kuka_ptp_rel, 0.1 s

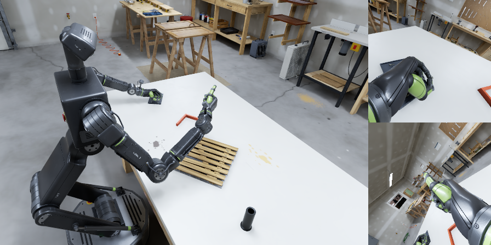R joints 32 20 -11 91 96 -41 32, 587 -88 322, 3 99 10, 99 -5 12, 0, tips 69 93 79, 22 39 71, 5 32 60, -11 30 58, -27 39 70. L joints 25 65 -53 80 68 2 69, 560 389 32, 50 -67 -54, -81 -58 -3, 0, tips 18 -40 106, 19 -53 107, 7 -44 69, -10 -41 61, -21 -40 55. Torso joints 396. Base. Camera -55 -1004 942, 41 70 -59, 88 -48 4

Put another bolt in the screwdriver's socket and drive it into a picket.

R: PTP_REL {A1 0.33, A2 -0.30, A3 -0.99, A4 1.24, A5 -1.23, A6 0.41, A7 2.04}
R: GRIP(0.2)
L: PTP_REL {A1 0.18, A2 -0.54, A3 -1.53, A4 0.09, A5 -0.05, A6 3.64, A7 2.67}
